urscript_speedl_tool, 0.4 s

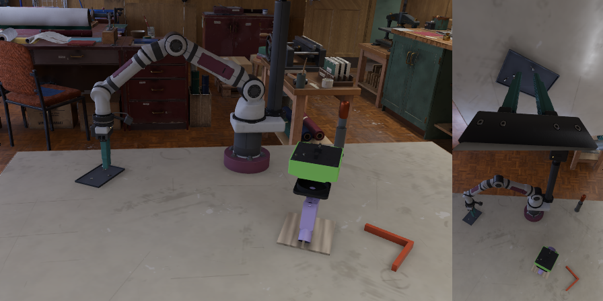R -386 628 1291, 0 100 -6, 2 -6 -100, 25. Camera 674, 1 40 92, 100 -3 0

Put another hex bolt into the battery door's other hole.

speedl(in_tool([-0.020, -0.065, 0.019, 0.10, 0.01, -0.03]), a=5)
rq_move(175)
